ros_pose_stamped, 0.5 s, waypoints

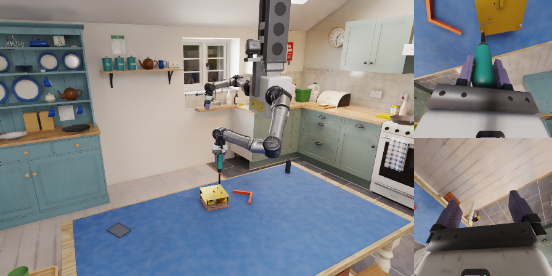R 330 -499 453, 17 -3 -98, -17 -99 0, 94. L 453 244 266, 0 -2 -100, 95 -30 0, 36. Base. Camera 944 1712 912, -25 -92 -31, -96 27 -1
right_pose: {position: {x: 0.3300, y: -0.4991, z: 0.4532}, orientation: {x: 0.992, y: -0.086, z: 0.087, w: 0.009}}
right_gripper: {position: 0.0940}
left_pose: {position: {x: 0.4526, y: 0.2436, z: 0.2658}, orientation: {x: 0.806, y: 0.592, z: -0.007, w: 0.007}}
left_gripper: {position: 0.0360}
base: {forward: 0.0000, left: 0.0000, turn_left: 0.000}

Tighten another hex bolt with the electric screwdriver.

right_pose: {position: {x: 0.3299, y: -0.4989, z: 0.4532}, orientation: {x: 0.992, y: -0.086, z: 0.087, w: 0.009}}
left_pose: {position: {x: 0.4517, y: 0.2464, z: 0.2671}, orientation: {x: 0.805, y: 0.593, z: 0.000, w: 0.002}}
left_gripper: {position: 0.0000}
base: {forward: 0.0000, left: 0.0001, turn_left: 0.000}
